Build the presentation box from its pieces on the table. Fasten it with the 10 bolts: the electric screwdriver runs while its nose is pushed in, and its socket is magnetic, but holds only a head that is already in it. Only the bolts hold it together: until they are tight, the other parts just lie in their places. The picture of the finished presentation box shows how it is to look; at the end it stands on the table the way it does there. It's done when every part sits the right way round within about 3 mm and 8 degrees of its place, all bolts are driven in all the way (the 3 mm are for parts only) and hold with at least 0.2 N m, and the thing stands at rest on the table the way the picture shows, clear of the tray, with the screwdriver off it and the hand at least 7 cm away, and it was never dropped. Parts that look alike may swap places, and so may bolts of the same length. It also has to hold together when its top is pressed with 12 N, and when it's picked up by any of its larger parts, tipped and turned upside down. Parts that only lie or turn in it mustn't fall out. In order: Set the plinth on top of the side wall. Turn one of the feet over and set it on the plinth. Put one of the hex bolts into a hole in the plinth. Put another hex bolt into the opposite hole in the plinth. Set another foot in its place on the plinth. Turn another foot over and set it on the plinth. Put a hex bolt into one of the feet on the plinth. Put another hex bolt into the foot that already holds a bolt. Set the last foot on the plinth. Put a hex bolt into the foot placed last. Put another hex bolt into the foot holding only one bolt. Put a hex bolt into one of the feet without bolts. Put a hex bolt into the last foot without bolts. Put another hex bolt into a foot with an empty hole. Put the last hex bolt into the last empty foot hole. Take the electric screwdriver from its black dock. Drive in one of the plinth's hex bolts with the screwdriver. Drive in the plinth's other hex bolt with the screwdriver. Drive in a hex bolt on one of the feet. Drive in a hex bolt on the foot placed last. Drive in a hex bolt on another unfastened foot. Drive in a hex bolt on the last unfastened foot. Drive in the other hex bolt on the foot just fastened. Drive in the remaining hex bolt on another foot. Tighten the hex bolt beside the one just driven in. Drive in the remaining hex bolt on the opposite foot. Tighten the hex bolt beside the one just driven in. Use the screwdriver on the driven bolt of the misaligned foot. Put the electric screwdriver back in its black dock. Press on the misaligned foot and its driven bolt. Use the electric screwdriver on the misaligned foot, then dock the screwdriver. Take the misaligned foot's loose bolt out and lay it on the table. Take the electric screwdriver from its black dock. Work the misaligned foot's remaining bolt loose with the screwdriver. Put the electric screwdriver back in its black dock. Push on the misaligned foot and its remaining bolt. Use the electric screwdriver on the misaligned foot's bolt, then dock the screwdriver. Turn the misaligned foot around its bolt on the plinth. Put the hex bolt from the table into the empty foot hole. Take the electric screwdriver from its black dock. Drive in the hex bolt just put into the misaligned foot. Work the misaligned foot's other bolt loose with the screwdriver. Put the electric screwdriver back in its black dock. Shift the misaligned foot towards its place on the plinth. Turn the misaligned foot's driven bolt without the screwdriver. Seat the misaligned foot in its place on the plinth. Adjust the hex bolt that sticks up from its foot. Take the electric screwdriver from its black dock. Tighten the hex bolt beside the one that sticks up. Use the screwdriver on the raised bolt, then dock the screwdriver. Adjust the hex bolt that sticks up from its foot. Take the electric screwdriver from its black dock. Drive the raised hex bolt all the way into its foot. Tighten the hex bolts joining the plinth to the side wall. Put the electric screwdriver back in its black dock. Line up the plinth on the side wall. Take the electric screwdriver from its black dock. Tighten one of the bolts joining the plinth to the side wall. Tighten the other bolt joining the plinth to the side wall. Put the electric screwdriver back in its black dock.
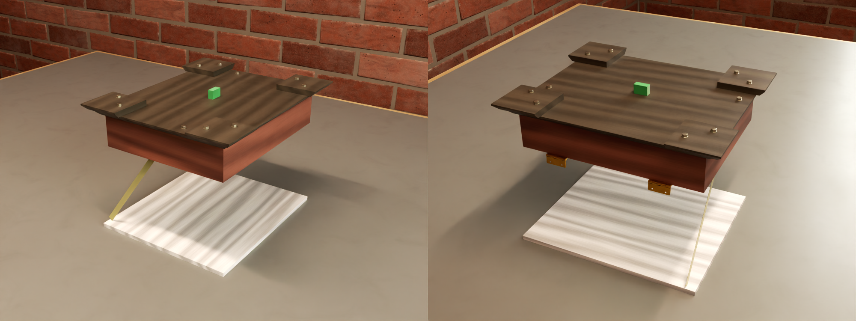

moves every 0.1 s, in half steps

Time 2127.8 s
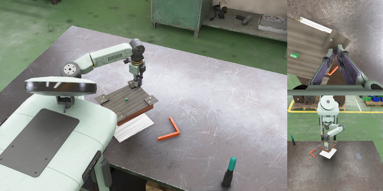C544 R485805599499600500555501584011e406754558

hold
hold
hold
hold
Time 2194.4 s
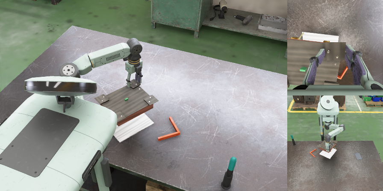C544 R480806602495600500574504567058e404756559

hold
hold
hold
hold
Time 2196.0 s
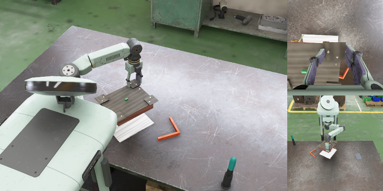C544 R480806602496600500579503561058e404756559

R500498502500508500500
R500500500500506500500
R500500500500506500500
hold
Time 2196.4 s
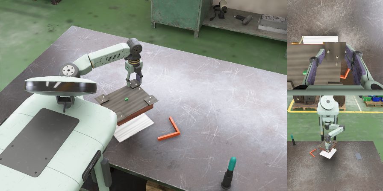C544 R480806603495600500582504558058e404756559

hold
hold
hold
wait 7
R500500500498498498500
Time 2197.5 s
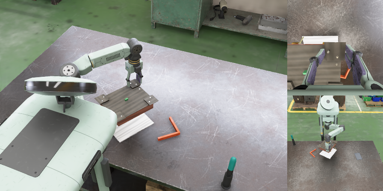C544 R480806603495600500582504558058e404756559

hold
R500500500498500498500
R500500500
R500502500496500501500
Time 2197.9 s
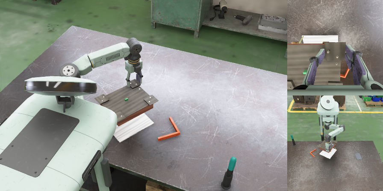C544 R480806603496600499581504558058e404757559

hold
R500502500498500498500
hold
hold
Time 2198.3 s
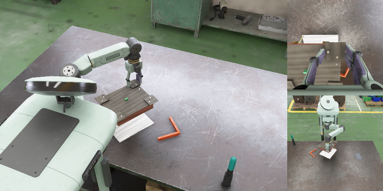C544 R480806603497600497581504558058e404758560

R500502500498500500500
hold
hold
hold
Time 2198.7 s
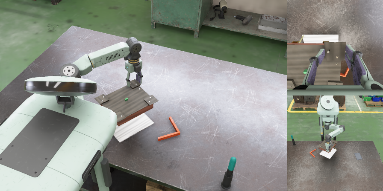C544 R480806603497600497581505558058e404758560

hold
hold
hold
hold
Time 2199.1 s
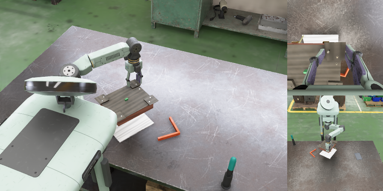C544 R480806603497600497581505558058e404758560

hold
hold
hold
R500502500500500500515
R500502500500500500509
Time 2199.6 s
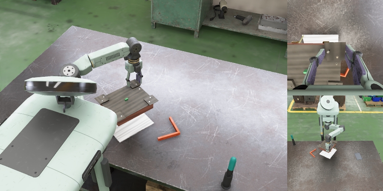C544 R480806603497600497581504558060e404758560

hold
hold
hold
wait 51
R500496500
